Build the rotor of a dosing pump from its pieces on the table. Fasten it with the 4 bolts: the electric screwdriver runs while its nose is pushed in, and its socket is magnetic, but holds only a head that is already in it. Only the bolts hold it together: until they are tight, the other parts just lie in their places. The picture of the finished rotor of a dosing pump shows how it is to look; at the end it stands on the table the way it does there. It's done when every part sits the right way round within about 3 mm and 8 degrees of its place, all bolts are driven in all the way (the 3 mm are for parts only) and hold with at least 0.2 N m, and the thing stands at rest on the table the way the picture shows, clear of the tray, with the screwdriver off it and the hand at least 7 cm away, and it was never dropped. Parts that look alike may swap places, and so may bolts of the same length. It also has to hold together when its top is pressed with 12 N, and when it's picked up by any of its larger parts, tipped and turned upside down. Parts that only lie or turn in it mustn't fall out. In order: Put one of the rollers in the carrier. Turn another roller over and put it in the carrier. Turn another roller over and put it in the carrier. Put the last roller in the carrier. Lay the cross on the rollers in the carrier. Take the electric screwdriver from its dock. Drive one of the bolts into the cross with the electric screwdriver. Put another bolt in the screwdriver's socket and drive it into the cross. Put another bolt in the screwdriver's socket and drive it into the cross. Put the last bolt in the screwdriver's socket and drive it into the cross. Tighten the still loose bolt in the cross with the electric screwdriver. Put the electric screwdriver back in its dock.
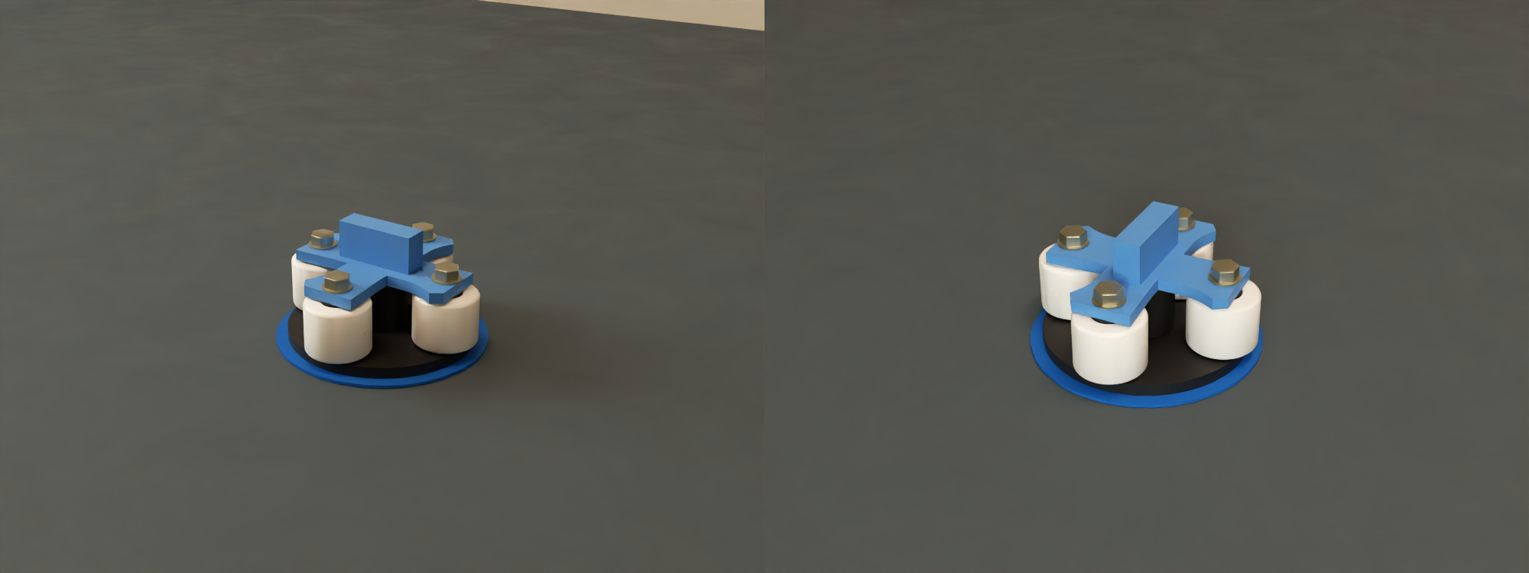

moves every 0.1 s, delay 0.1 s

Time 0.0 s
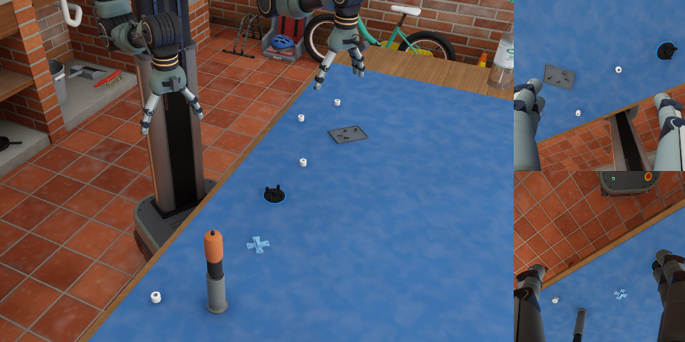C538 R452667513500600500582500557126t500425646i512574647m488574647e410635576 L560659557500600500417500444126t500575645i512426647m488426647e519627619

R499499501 L499499501
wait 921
B501495498
B505483495
B508469491
B512456486
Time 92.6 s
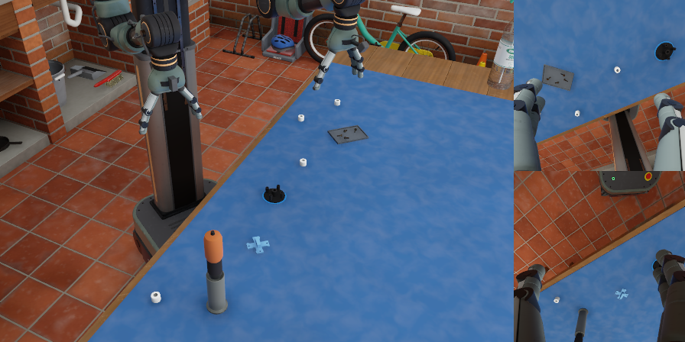C538 R450667512499600500583500556126t500425646i512574647m488574647e408635574 L559659555500600499417499444126t500575645i512426647m488426647e517627616

B514447483
B515440481
B515439481
R501498504 B515441482
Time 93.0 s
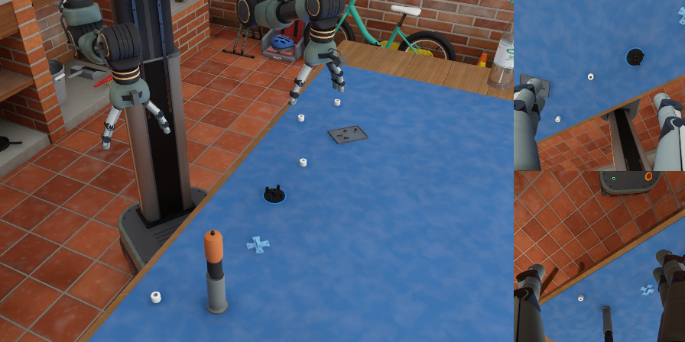C538 R429668494500600501585500552126t500425646i512574647m488574647e390635559 L540659532500600500414500448126t500575645i512426647m488426647e501627596

B513448484
B511458486
B508470490
B505484495
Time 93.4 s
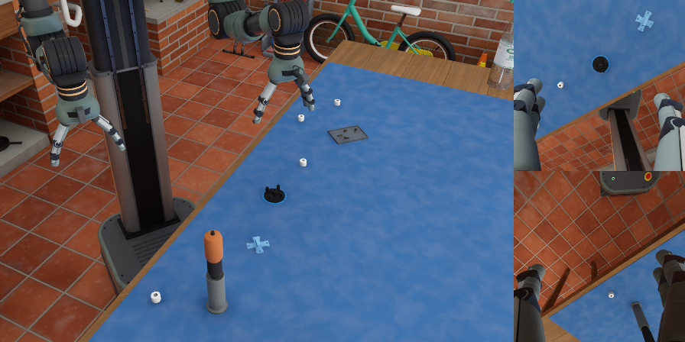C538 R406668477500600501588499548126t500425646i512574647m488574647e372635545 L519659510500600500412500452126t500575645i512426647m488426647e484627577

hold
hold
hold
hold
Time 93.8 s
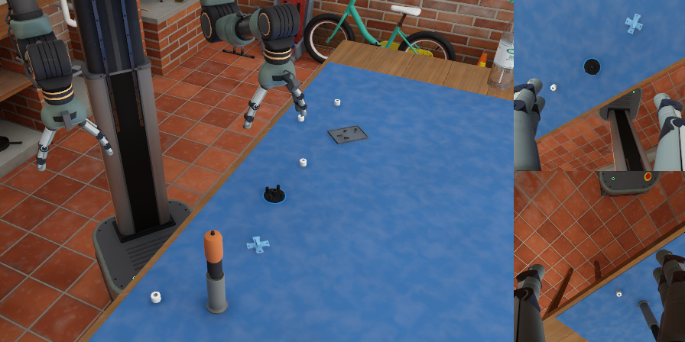C538 R403667475500600501588500547126t500425646i512574647m488574647e369635542 L516659507500600500412500453126t500575645i512426647m488426647e481627573

hold
hold
hold
hold
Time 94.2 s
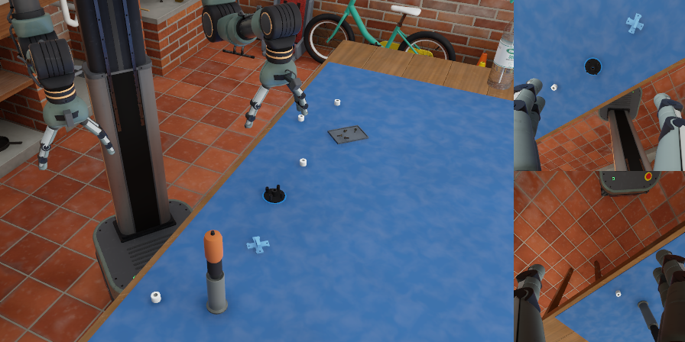C538 R403667475500600500588500547126t500425646i512574647m488574647e368635542 L516659507500600500412500453126t500575645i512426647m488426647e481627573

hold
hold
hold
hold
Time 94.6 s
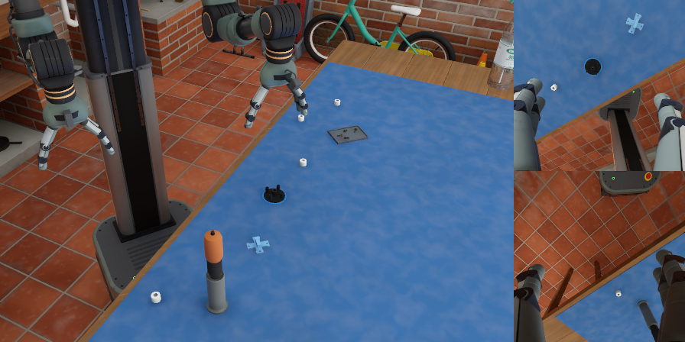C538 R403667475500600500588500547126t500425646i512574647m488574647e368635542 L516659507500600500412500453126t500575645i512426647m488426647e481627573

hold
hold
hold
hold
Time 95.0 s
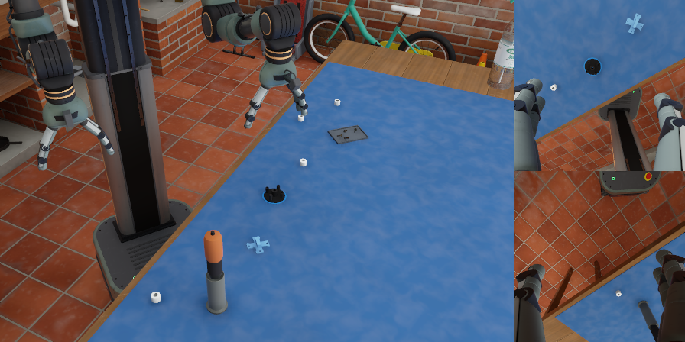C538 R403667475500600500588500547126t500425646i512574647m488574647e368635542 L516659507500600500412500453126t500575645i512426647m488426647e481627573

hold
hold
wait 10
R499504501e500505499 L499504501e501504499
R499512501e500513499 L499512501e501512499
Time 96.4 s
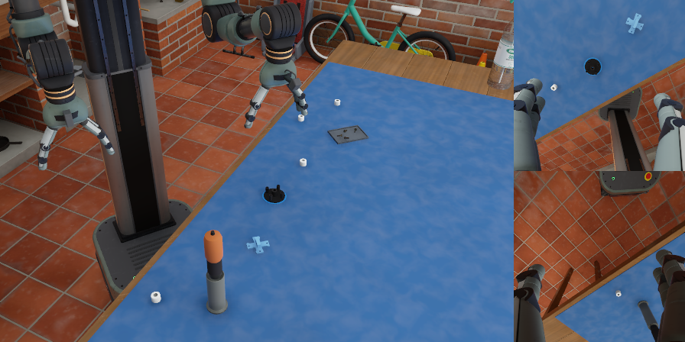C538 R403667475500600500588500547126t500425646i512574647m488574647e368635542 L516659507500600500412500453126t500575645i512426647m488426647e481627573

R500520501e501521498 L499520501e501521499
R500526500e501527498 L500525501e501527499
R500528500e501530498 L500528501e501530498
R499526501e501531498 L500526501e501530498
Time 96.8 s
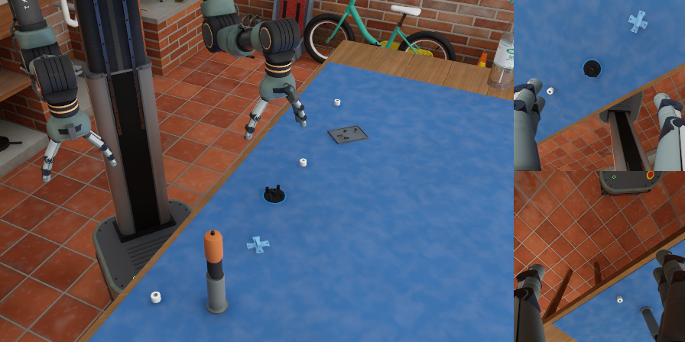C538 R403677475500600501588500547126t500425646i512574647m488574647e368643542 L516669507500600500412500453126t500575645i512426647m488426647e481635573

R499523502e501529498 L499523501e501528497
R499517502e502524498 L499516501e501523497
R500508501 L500508501
L500501500
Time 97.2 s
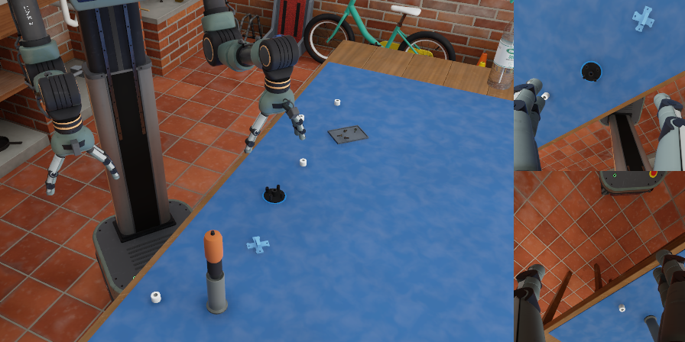C538 R403686475500600500588500547126t500425646i512574647m488574647e368653542 L516678507500600500412500453126t500575645i512426647m488426647e481645573

hold
hold
hold
hold
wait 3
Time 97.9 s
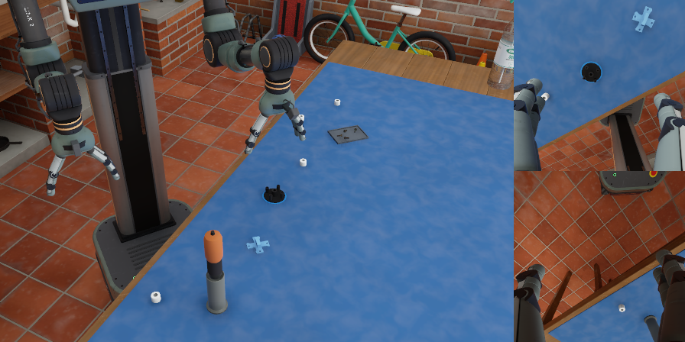C538 R403686475500600500588500547126t500425646i512574647m488574647e368654542 L516678507500600500412500453126t500575645i512426647m488426647e481645573

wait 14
L500500503t500496500i500504500m500504500
L505507513500498500500t500488500i500512500m500512500
L511516525500496500500t500488500i500512500m500512500
L516524535500494500500t500490500i500511500m500511500
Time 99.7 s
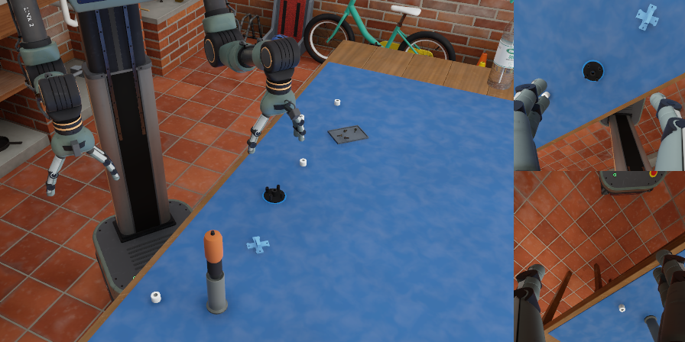C538 R403686475500600501588500547126t500425646i512574647m488574647e368654542 L517680510500600500413500451117t500567646i512434647m488434647e482646575

L519529539500492500500t500493500i500511500m500511500
L520533541500492500500t500494500i500511500m500511500
L520533540499492500500t500494500i500511500m500511500
L521532542499492500500t500494500i500511500m500511500
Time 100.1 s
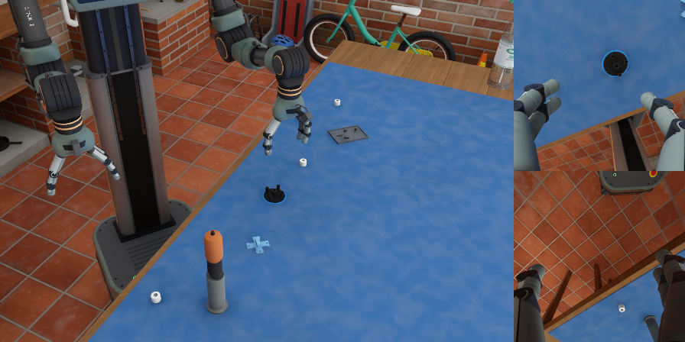C538 R403686475500600500588500547126t500425646i512574647m488574647e368654542 L525693526500600500418500443094t500558646i512447647m488447647e488650592

L522530542500492500500t500493500i500511500m500511500
L521530541500492500500t500492500i500511500m500511500
L519531540500492499500t500491500i500512500m500512500
L516533536500493499500t500491500i500512500m500512500
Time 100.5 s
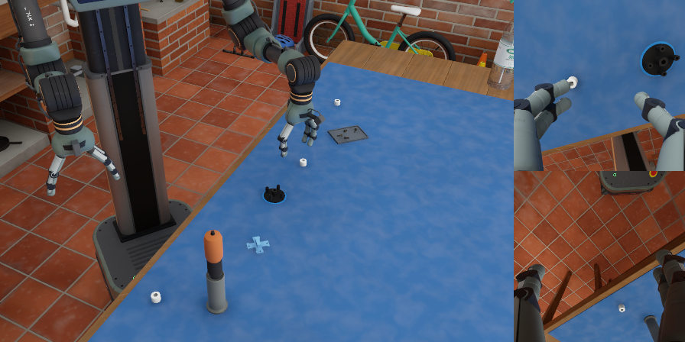C538 R403686475500600500588500547126t500425646i512574647m488574647e368654542 L534706543500600500426500433073t500550646i512460647m488460647e496648611

L513533529500494500500t500491500i500512500m500512500
L508529519500496500500t500492500i500505500m500505500
L503521509t500489500i500506500m500506500
L500511502t500488500
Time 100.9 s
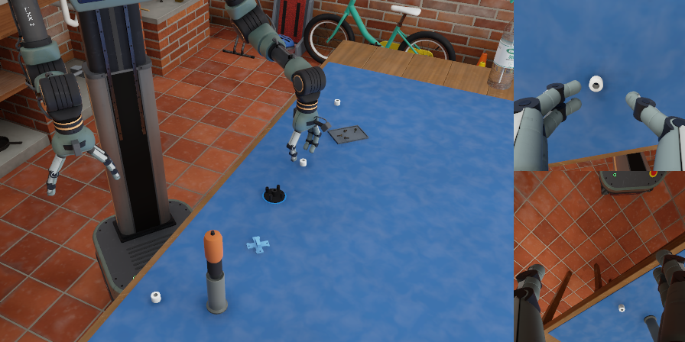C538 R403686475500600500588500547126t500425646i512574647m488574647e368653542 L539720553500600500431500428052t500539646i512471647m488471647e499646619

Lt500499499i500502499m500502499
L499499500t500496499i500505499m500505499
Lt500493498i500507498m500507498
Lt500488497i500509498m500509498
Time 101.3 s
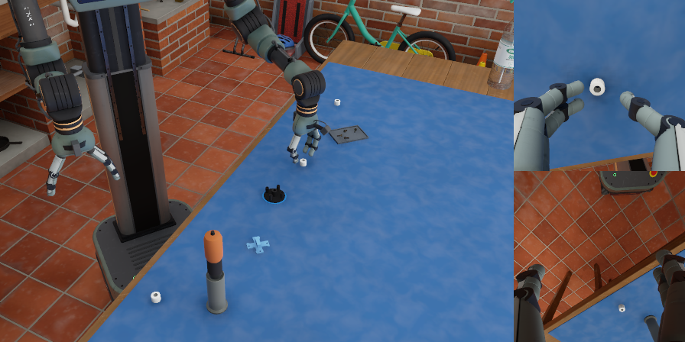C538 R403686475500600500588500547126t500425646i512574647m488574647e368653542 L539722553500600500431500428040t500532645i512475646m488475646e498646619

hold
Lt500501501i500495501m500495501
hold
hold
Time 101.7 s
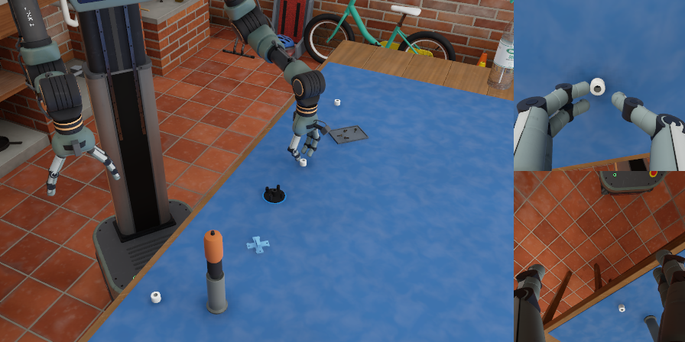C538 R403686475500600500588500547126t500425646i512574647m488574647e368653542 L539722553500600500431500428028t500524644i512479645m488479645e498646619

hold
hold
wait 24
L500503500
L501508500
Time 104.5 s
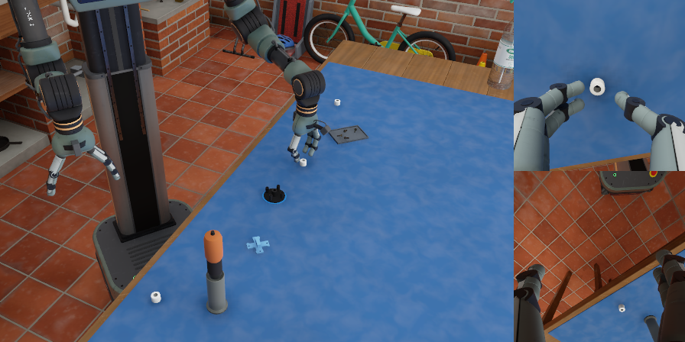C538 R403686475500600500588500547126t500425646i512574647m488574647e368653542 L539722553500600500431500428035t500527645i512475646m488475646e498646619

L500511500499500500500
L500511501
L499507501
L499502501
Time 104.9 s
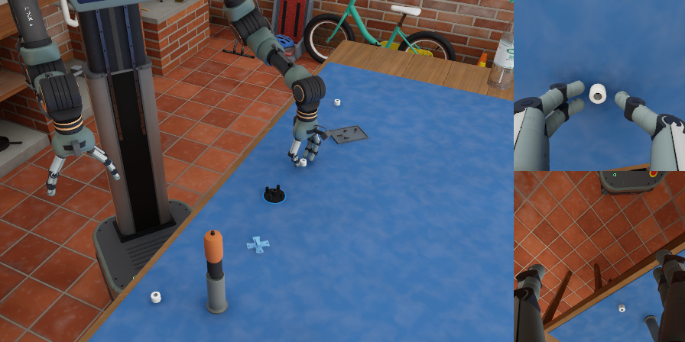C538 R403686475500600500588500547126t500425646i512574647m488574647e368653542 L540726553500600499431499428035t500527645i512475646m488475646e497647617

hold
Lt500497500i500502500m500502500
Lt500496500i500504500m500504500
Lt500496500
Lt500496500i500504500m500504500
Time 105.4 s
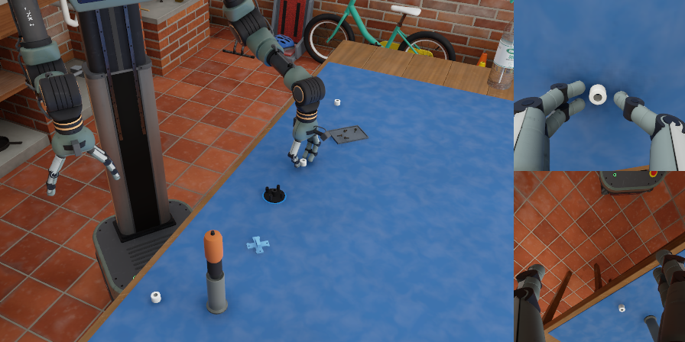C538 R403686475500600500588500547126t500425646i512574647m488574647e368653542 L540727553500600499431499428032t500525645i512476646m488476646e497647617

Lt500496500i500504500m500504500
Lt500496500i500504500m500504500
Lt500496500i500504500m500504500
Lt500496500i500504500m500504500
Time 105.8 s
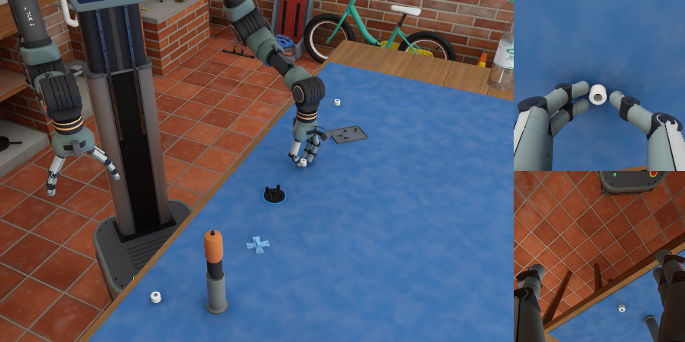C538 R403686475500600500588500547126t500425646i512574647m488574647e368653542 L540727553500600499431499428023t500520645i512481646m488481646e497647617

Lt500496500i500504500m500504500
Lt500496500i500504500m500504500
Lt500496500i500504500m500504500
Lt500501500i500499500m500504500
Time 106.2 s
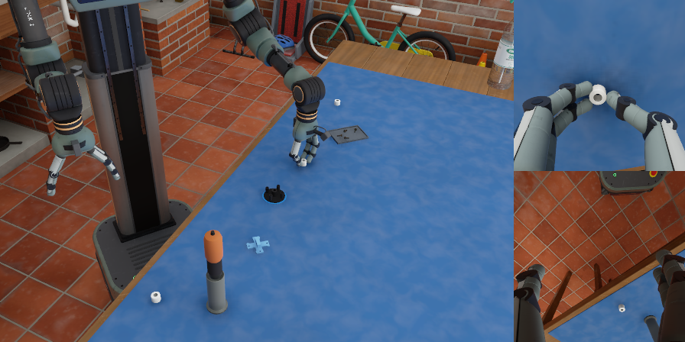C538 R403686475500600500588500547126t500425646i512574647m488574647e368653542 L540727553500600499431499428015t500516645i512484646m488485646e497647617

Lt500499500i500501500m500499500
L500493501t500495498i500503499m500502499
L499485500t500490497i500507498m500504498
L497476494501500499500t500489495i500509497m500508497
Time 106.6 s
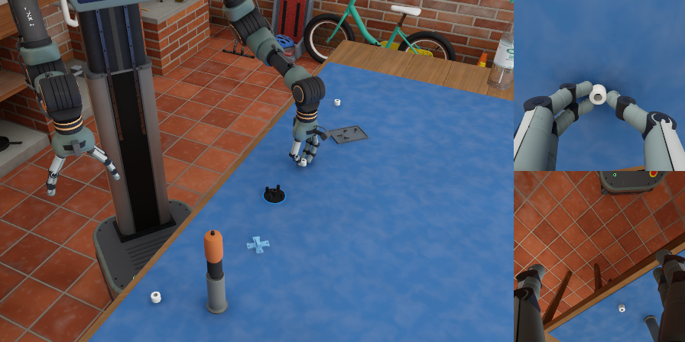C538 R403686475500600500588500547126t500425646i512574647m488574647e368654542 L540726553500600499431500428014t500516646i512484647m488486646e497647617

L493472486502500498500t500490496
L486479472503500497500i500510496
L480490461505500495500
L476497454506500495500
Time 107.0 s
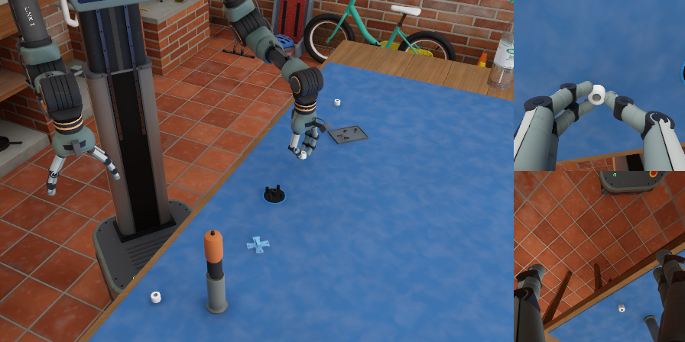C538 R403686475500600500588500547126t500425646i512574647m488574647e368653542 L538717548503600501431503428011t500514645i512485647m488487646e496648614

L476499453506500494500
L478499453506500494500
L479499454506500494500
L480501458505500495500
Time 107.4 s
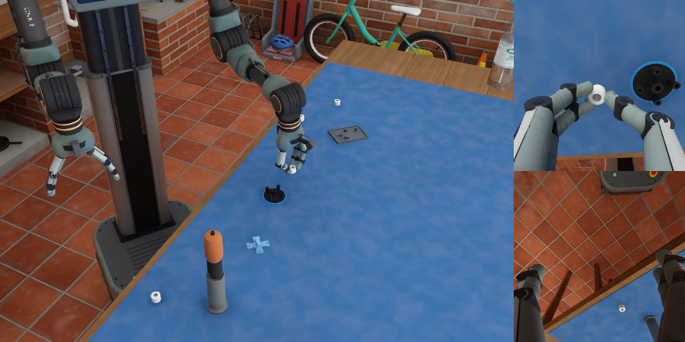C538 R403686475500600500588500547126t500425646i512574647m488574647e368654542 L528716528511599510432515428011t500514645i512485646m488487646e484651591

L481502463504500495500
L487506475
L493509488501500498500
L498508499
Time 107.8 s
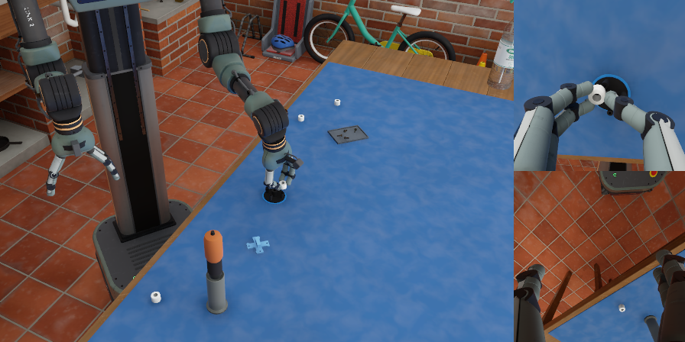C538 R403686475500600500588500547126t500425646i512574647m488574647e368654542 L521718513517597516433523430011t500514645i512485646m488487646e478646573

hold
hold
hold
L500499500
